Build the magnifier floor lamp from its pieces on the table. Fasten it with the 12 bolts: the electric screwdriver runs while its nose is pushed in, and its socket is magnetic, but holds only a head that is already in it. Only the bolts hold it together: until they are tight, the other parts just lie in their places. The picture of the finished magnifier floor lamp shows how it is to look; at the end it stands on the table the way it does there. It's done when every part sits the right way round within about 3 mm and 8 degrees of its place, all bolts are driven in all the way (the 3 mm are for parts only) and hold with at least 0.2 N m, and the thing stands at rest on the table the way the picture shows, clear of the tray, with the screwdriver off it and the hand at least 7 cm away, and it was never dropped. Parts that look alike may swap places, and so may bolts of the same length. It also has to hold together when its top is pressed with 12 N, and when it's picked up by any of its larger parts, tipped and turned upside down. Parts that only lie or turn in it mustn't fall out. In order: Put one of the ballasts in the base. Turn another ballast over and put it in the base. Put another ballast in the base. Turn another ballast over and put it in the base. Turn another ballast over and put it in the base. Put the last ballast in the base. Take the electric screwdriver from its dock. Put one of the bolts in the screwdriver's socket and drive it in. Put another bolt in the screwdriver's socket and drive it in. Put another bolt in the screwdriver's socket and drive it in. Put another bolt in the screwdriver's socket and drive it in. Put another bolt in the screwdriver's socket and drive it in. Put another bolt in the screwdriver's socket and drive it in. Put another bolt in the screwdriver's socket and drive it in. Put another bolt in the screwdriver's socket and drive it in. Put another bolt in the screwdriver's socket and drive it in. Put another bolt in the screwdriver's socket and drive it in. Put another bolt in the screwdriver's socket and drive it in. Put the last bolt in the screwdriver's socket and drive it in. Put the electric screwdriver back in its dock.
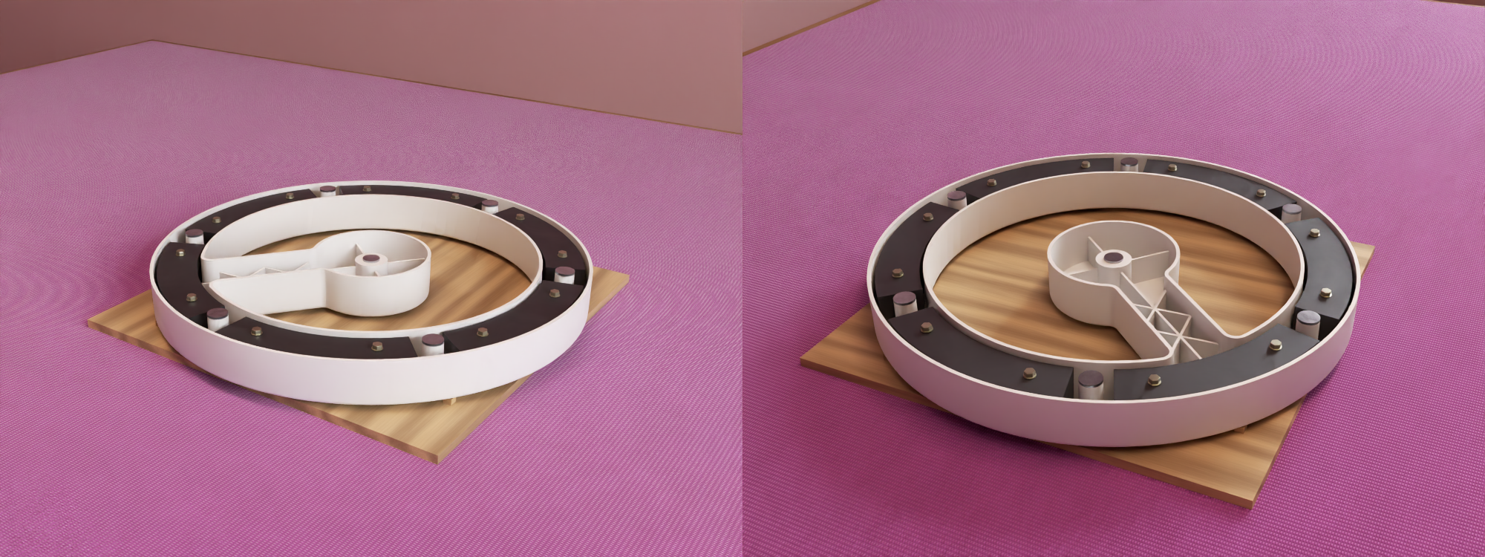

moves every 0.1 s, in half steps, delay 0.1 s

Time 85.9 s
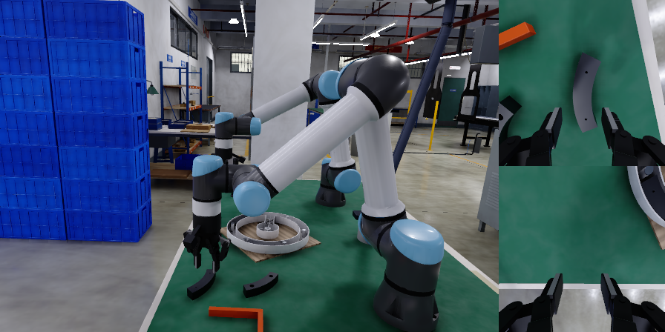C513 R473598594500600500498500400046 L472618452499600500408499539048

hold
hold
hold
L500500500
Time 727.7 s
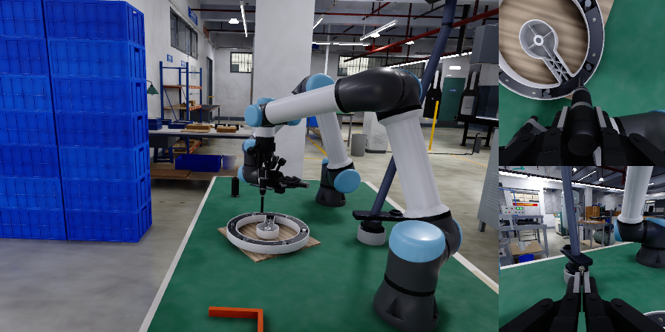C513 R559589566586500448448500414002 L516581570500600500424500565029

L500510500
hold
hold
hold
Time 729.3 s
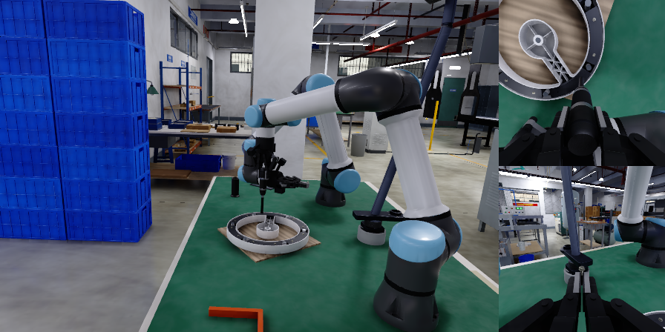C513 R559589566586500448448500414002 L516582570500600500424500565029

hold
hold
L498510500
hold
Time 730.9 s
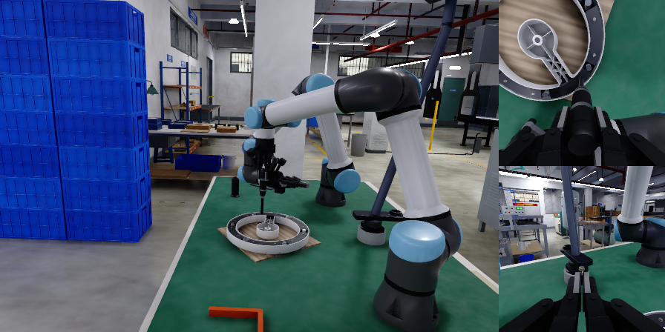C513 R559589566586500448448500414002 L516583570500600500424500565029

hold
hold
L500510500
hold
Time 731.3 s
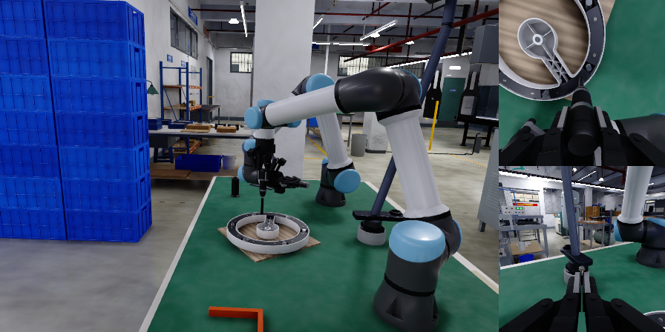C513 R559589566586500448448500414002 L516583570500600500424500565029

hold
hold
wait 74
R500504500500504500500
R500510500500510500500 L500506500
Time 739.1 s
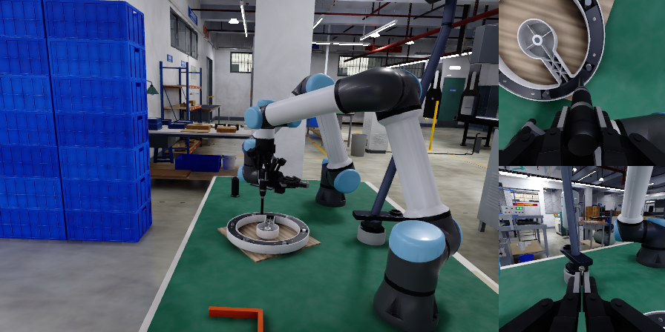C513 R559589566586500448448500414002 L516583570500600500424500565029

R502522502500522500500 L500496498
R502534502500534500500 L502484498
R502538502500540500500 L508466499
R500534502500536500500 L516440498
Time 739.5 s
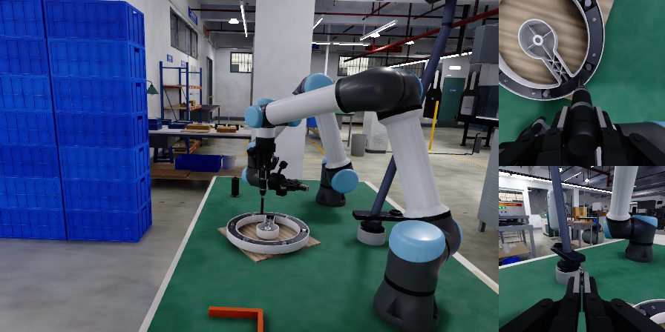C513 R559595566574499433433500426002 L516581570500600501424499565029

R500524500502524502500 L533424495
R500512500502512502500 L551422493
L565420492
R502500500 L575424491
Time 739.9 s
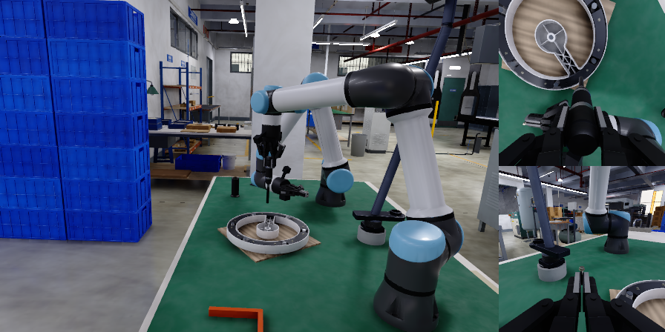C513 R559599566563500422422500437002 L525565568499600501424499565029

R502500500 L581430492
L587438496
L589452496
L589466493
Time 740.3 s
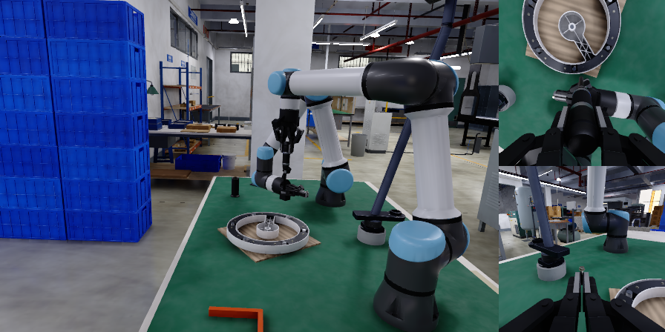C513 R559599566563500422422500437002 L542551567499600501424499565029

L583486492
L567504494
L547518494
L524522496
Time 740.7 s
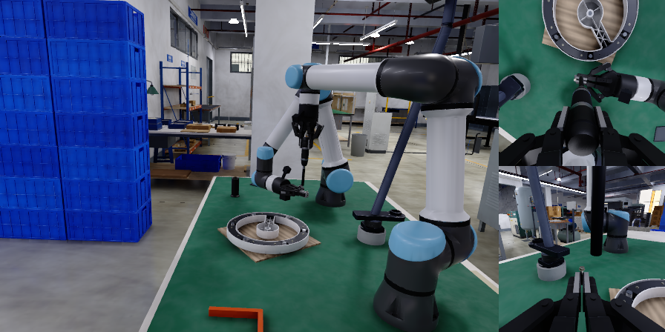C513 R559599566563500422422500437002 L558549565499600500424499565029

L510518497
R500498500
L500500500
hold
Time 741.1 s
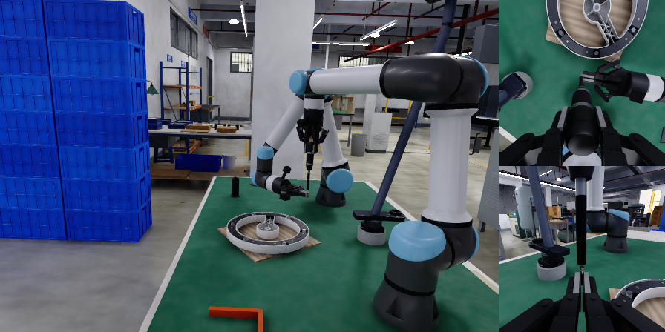C513 R559599566563500422422500437002 L561553565500600500424500565029

hold
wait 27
R500500500500500500507
L500500500
L500502498
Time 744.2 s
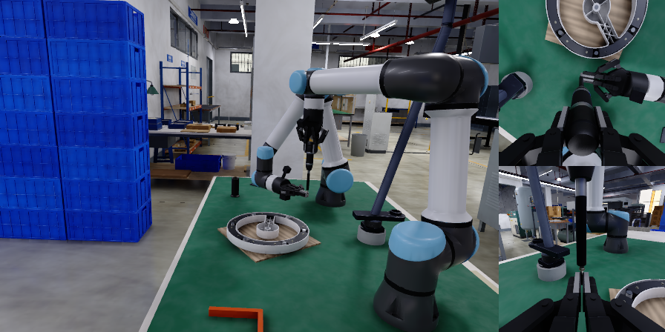C513 R559599566563500422422500437002 L561553565500600500424500565029

L500506498
L500508500
L500510500
L500512500
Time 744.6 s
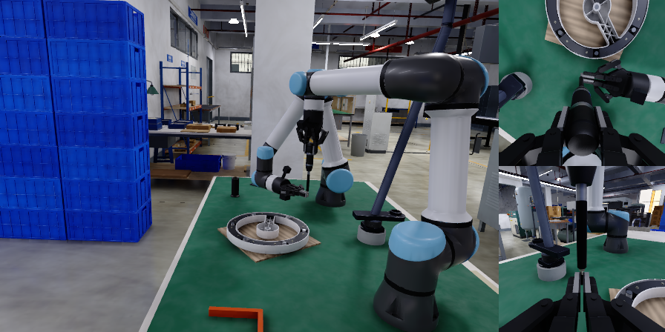C513 R559599566563500422422500437003 L561554565500600501424499565029

L500510500
L500512500500500500500
hold
hold
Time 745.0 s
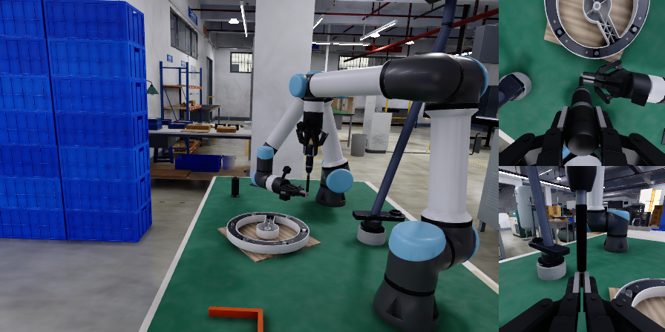C513 R559600566563501422422500437003 L561556565500600501424499565029

L500504500
L500500500
L500496500
L500496500
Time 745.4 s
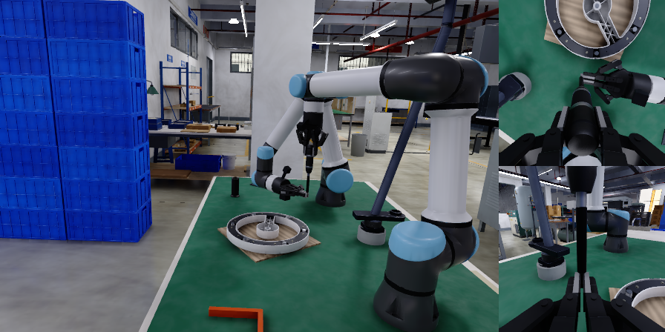C513 R559599566563500422422500437002 L561555565500600501424500565029

hold
hold
hold
hold
hold
L500498500
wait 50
R500502500500500500514
R500502500500500500503
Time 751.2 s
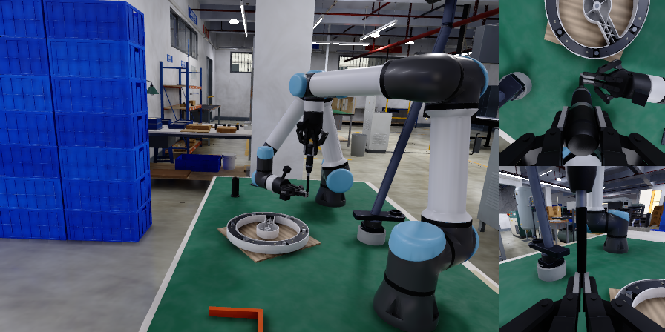C513 R559599566563500422422500437002 L561555565500600501424500565029

R500500502
R495498508500498500500 L502498498
R494498518500494500500 L502498496
R501498534500484500500 L495500493
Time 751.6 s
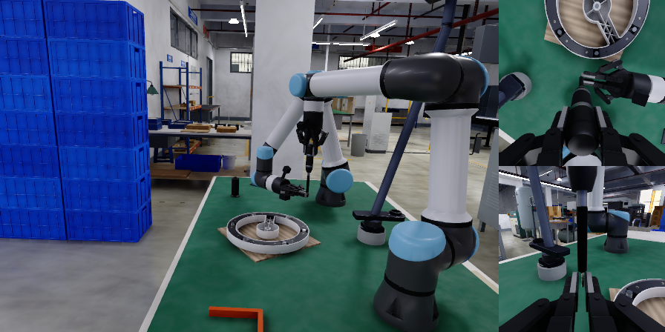C513 R559599568564500423423500436008 L561555565500600501424499565029

R513496550500470500500 L482506494
R536490566500456500500 L460516498
R553486573500448500500 L439528504
R554488569500450500500 L421540508
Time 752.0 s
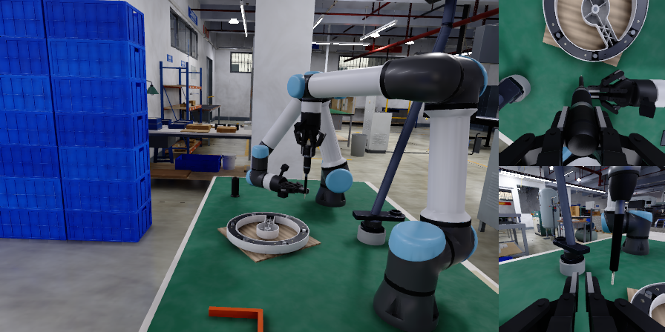C513 R564598580580500441441500420008 L555557564500600501424499566029

R543490556500458498500 L415546510
R529494537500472498500 L423548509
R516496520500484500500 L439548506
R507498509 L463542507
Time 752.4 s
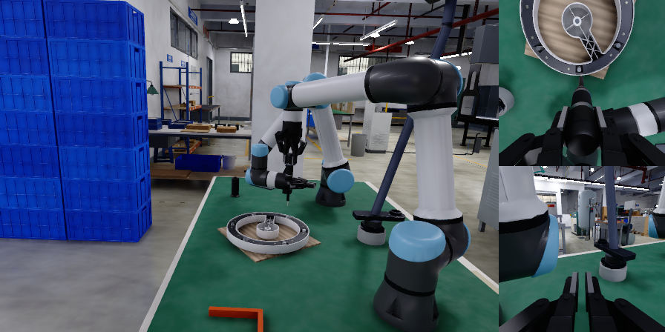C513 R572596590592500462462501408008 L538568566500600500424500566029

L483530506
L496518504
L500506500
hold
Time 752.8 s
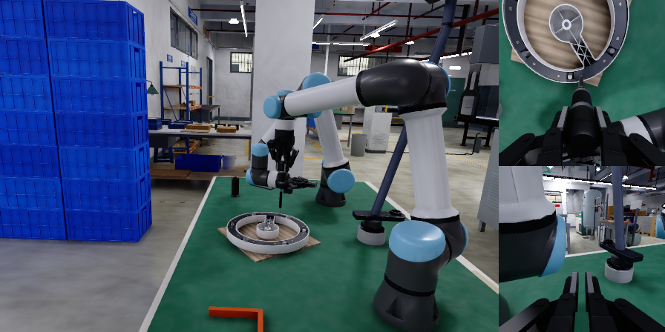C513 R572596591593500464464500407008 L534574567500600500424500565029

L500498500
hold
hold
hold
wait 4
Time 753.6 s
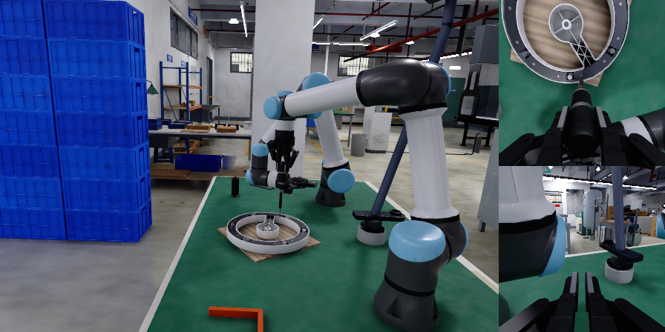C513 R572596591593500464464500407008 L534574567500600501424499565029

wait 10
L500500500
L500504502
L500506502
L500508502
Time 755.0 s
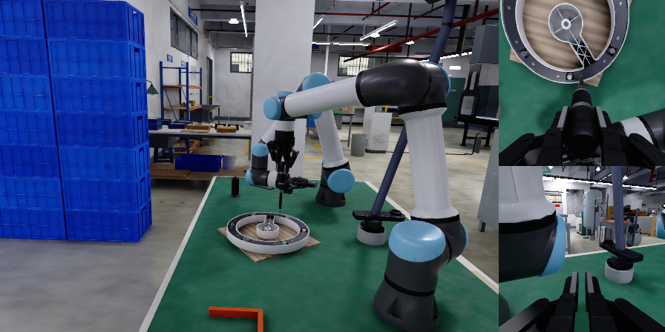C513 R572596591593500464464500407008 L534575567500600501424499565029

L500508500
L500508500
L500506500
L500506500
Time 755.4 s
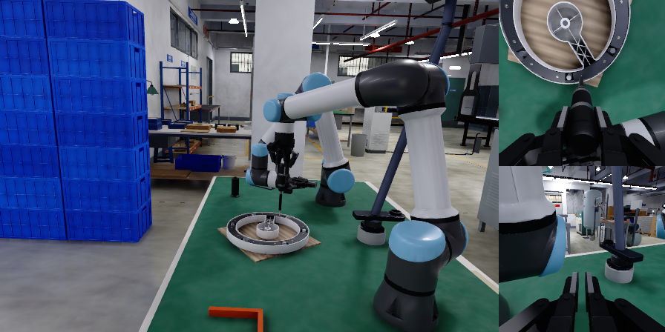C513 R572596591593500464464500407008 L534576567500600501424499565029

L500506500
L500508500
hold
hold
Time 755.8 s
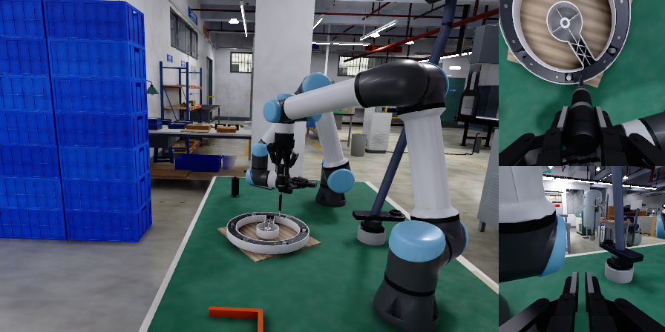C513 R572596591593500464464500407008 L534577567500600501424499565029

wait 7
L500504498
L500502498
L500500500
L500498500
L502496498
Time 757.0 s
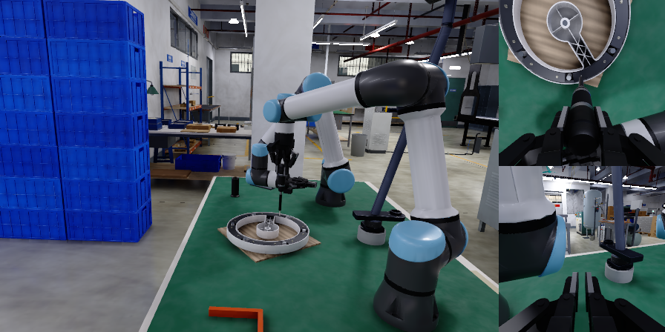C513 R572596591593500464464500407008 L534576567500600501424499565029

hold
L500498500
L498502500
L500504500
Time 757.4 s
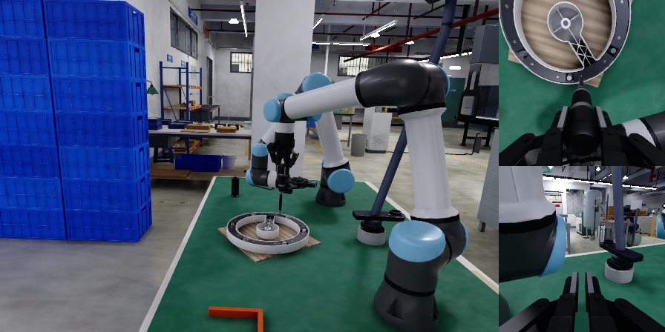C513 R572596591593500464464500407008 L534577567500600501424499565029

L500506500
L500504500
L500502500
L500500500
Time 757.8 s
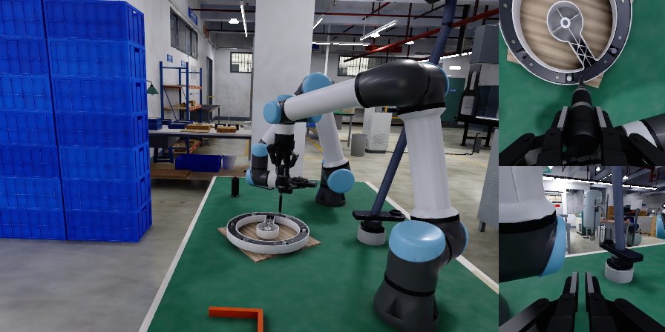C513 R572596591593500464464500407008 L534578567500600501424499565029

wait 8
L500500500
L500504500
L500508500
L498508500
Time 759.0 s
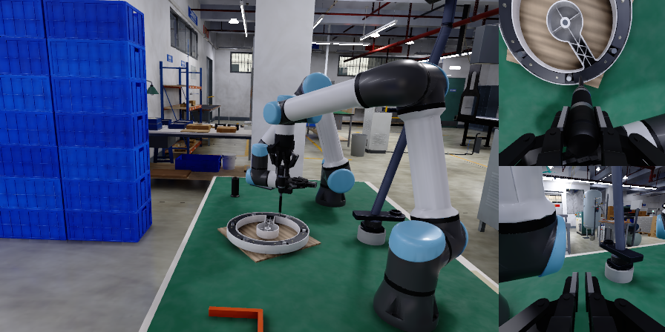C513 R572596591593500464464500407008 L534579567500600501424499565029

L498508500
L500508500
L500510500
L500508500
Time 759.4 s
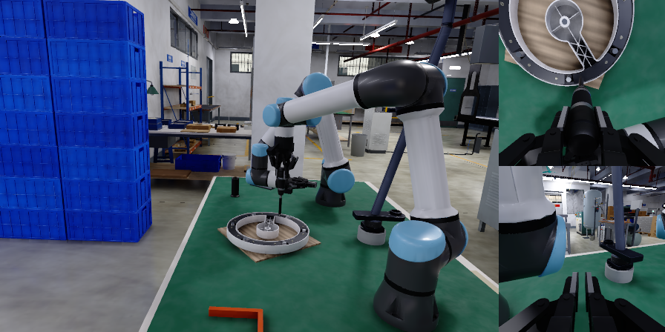C513 R572596591593500464464500407008 L534580567500600501424500565029

L500510500
hold
L500508500
L500508500
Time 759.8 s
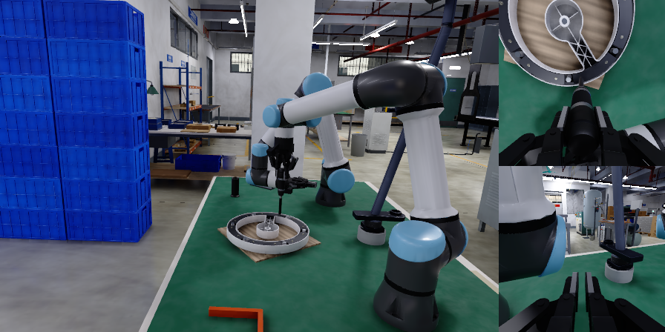C513 R572596591593500464464500407008 L534581567500600501424500565029

hold
hold
L500508498
hold
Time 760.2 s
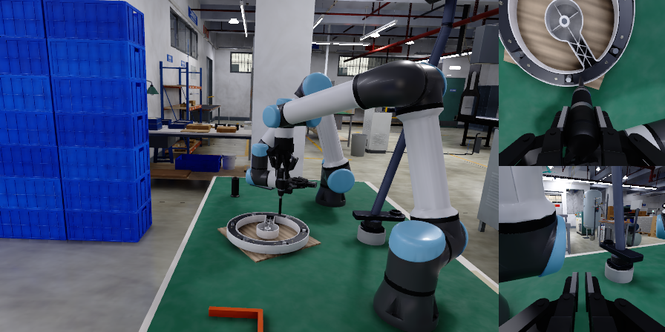C513 R572596591593500464464500407008 L534581567500600500424500565029

L500508500
hold
L500508500
hold
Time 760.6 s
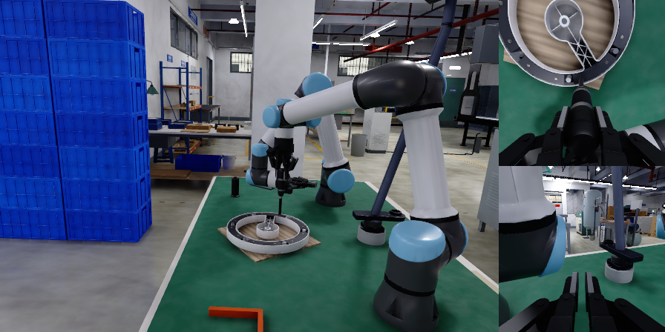C513 R572596591593500464464500407008 L534581567500600500424500565029

hold
L500508500
hold
hold
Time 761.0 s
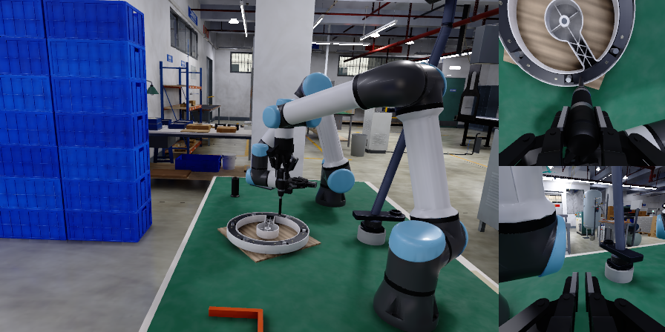C513 R572596591593500464464500407008 L534582567500600500424500565029

L500508498
hold
L500508500
L500508500
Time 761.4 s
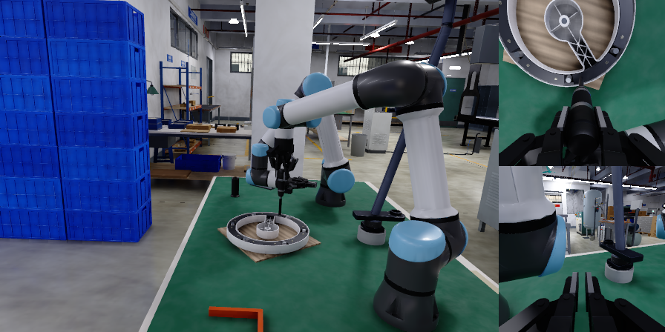C513 R572596591593500464464500407008 L534582567500600501424500565029

hold
hold
L500508500
hold
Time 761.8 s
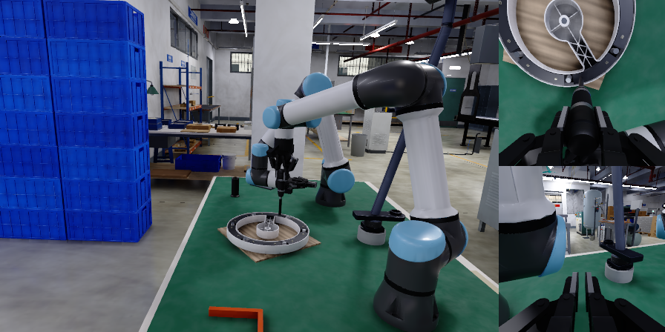C513 R572596591593500464464500407008 L534582567500600500424500565029

hold
L500508498
hold
L500508500
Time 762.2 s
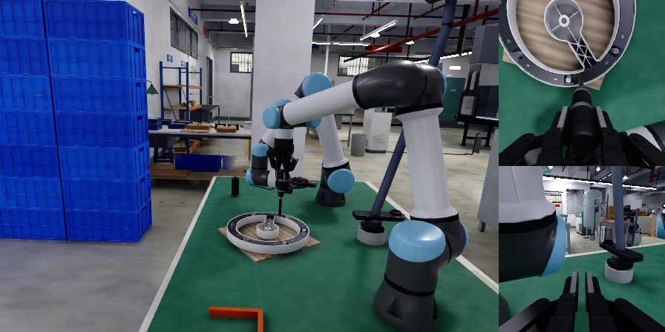C513 R572596591593500464464500407008 L534582567500600501424500565029

L500508500
hold
L500508500
hold
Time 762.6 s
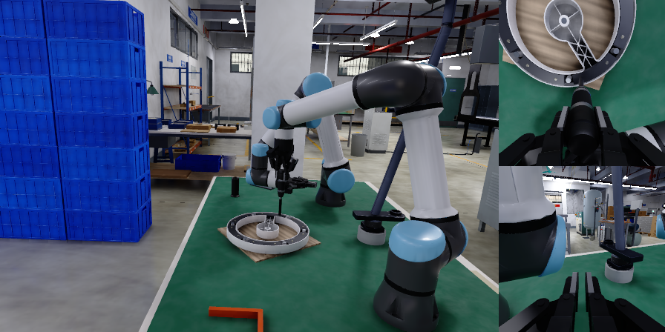C513 R572596591593500464464500407008 L534582567500600500424500565029

L500510500
hold
hold
hold
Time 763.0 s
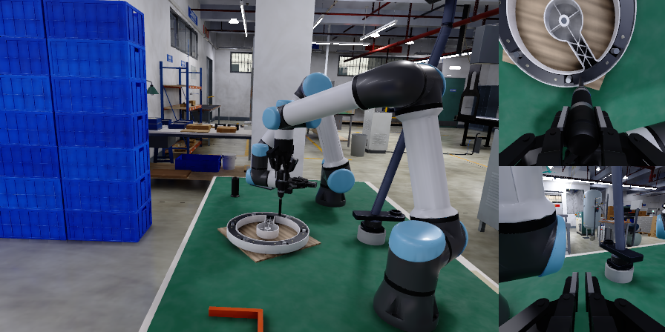C513 R572596591593500464464500407008 L534583567500600500424500565029

hold
L500508498
hold
L500508500
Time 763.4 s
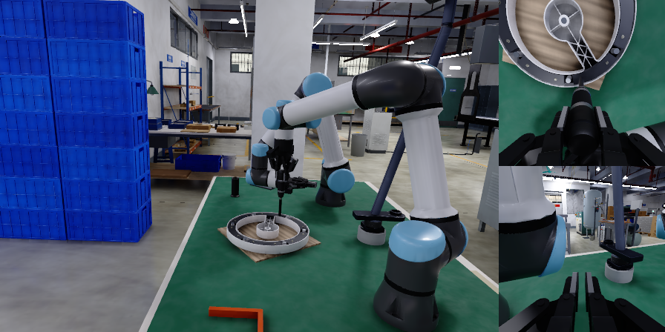C513 R572596591593500464464500407008 L534583567500600501424500565029

L500508500
L500510500
hold
hold
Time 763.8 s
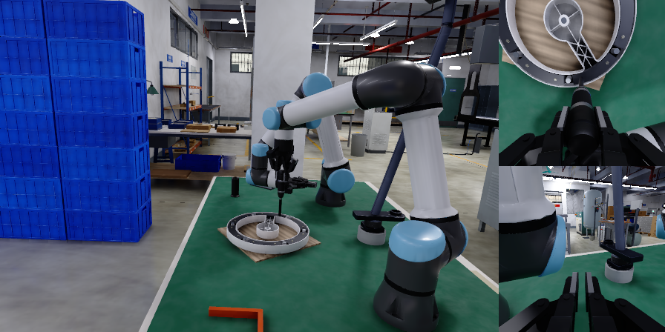C513 R572596591593500464464500407008 L534583567500600500424500565029

hold
hold
hold
hold
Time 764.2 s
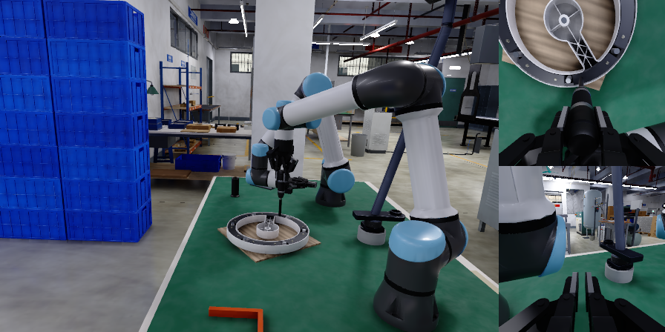C513 R572596591593500464464500407008 L534583567500600500424500565029

hold
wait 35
R496500502
R485496507500506500500 L500504500
R471490513500512500540 L500498500
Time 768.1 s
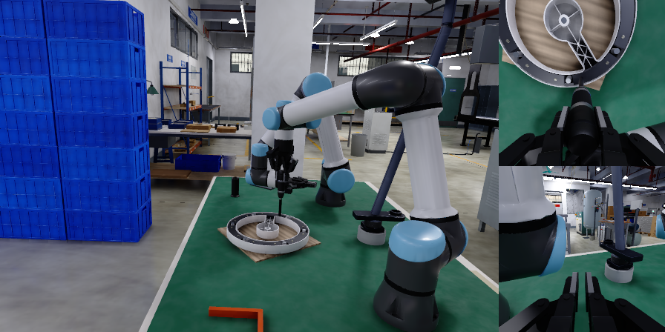C513 R572596591593500463463500407008 L534583567500600500424500565029

R448484523500520500540 L502488502500498502500
R429478531500528500540 L501478508500494502500
R414476538500536500518 L498466520502488502500
R409474544498538498500 L496462538500480500500
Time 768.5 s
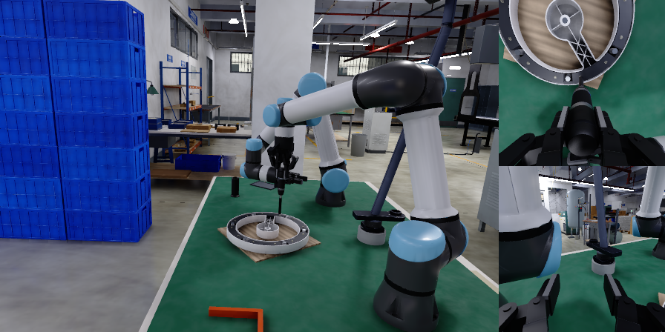C513 R557591598583501444444500417062 L534578569499600501421499562029

R407472547498540498500 L498468560500472498500
R409472547500540500500 L498476578500464500500
R411470546500540500500 L498482588502462500500
R420474537498538498500 L498488588502464500500
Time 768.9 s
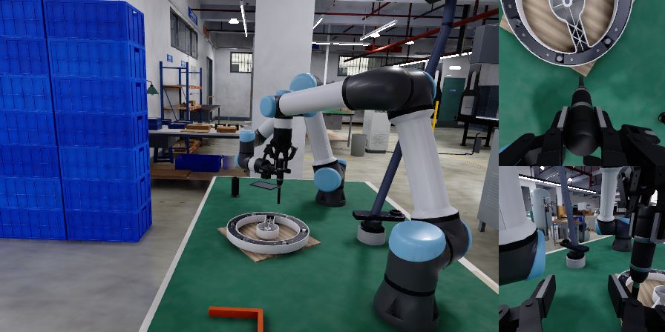C513 R537585608564501423423500436062 L534573585499600500409499540029

R438482522498532498500 L496490580502466500500
R463492507498522498500 L498492564502472500500
R485496492498512500500 L498494542502482500500
R499500488498506500500 L500496524502490500500
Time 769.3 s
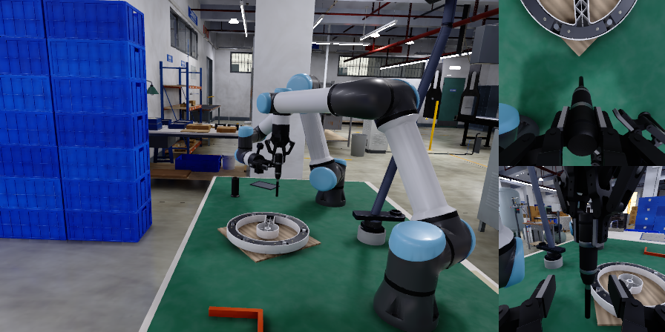C513 R528582610550500413413500450062 L533571599499600501402499521029

R503502492 L499496510
hold
hold
hold
